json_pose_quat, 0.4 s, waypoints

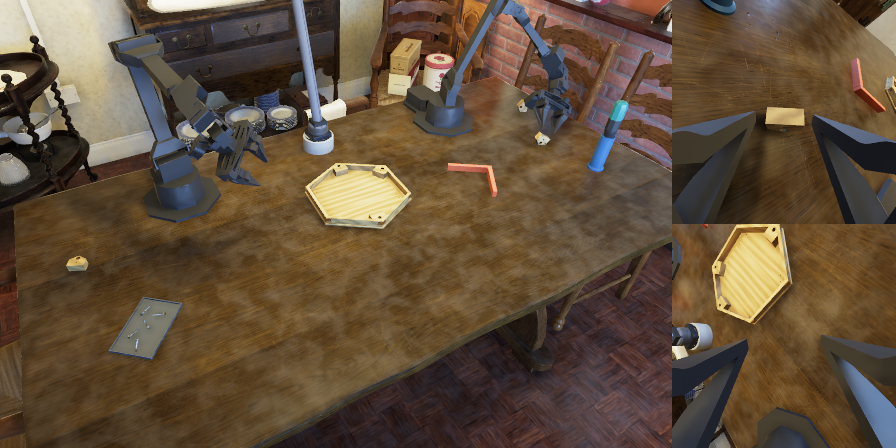R 308 -308 954, -2 53 -85, 70 -59 -39, 66. L 321 690 807, 53 -58 -62, -32 -81 49, 51. Camera 1238 -594 1619, -66 35 -66, 47 88 0
{"right": {"position": [0.308, -0.308, 0.954], "rotation": [0.261, -0.888, -0.367, -0.096], "gripper": 0.066}, "left": {"position": [0.321, 0.690, 0.807], "rotation": [0.299, 0.896, -0.069, 0.320], "gripper": 0.051}}

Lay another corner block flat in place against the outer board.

{"right": {"rotation": [0.261, -0.888, -0.367, -0.095]}, "left": {"position": [0.326, 0.678, 0.794]}}
